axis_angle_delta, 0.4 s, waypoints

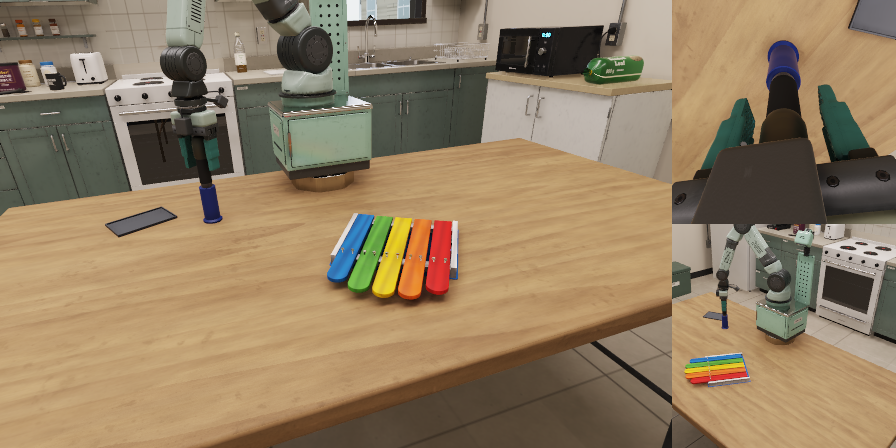R 162 -345 150, 0 0 -100, -68 -74 0, 60. Camera 1168 -337 431, -86 28 -43, 32 95 -4

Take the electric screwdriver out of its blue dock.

gripper: 1.6
